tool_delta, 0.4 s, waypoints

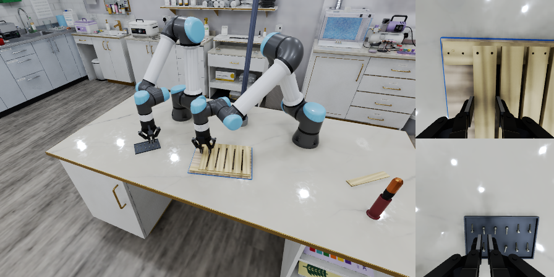R -350 755 1001, 0 100 0, -93 0 -36, 9. L -32 762 907, 9 100 -1, 98 -9 -16, 36. Camera 805, -2 60 80, 100 3 0

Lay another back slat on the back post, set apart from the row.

R500500500500500500501 L500500501500500500515
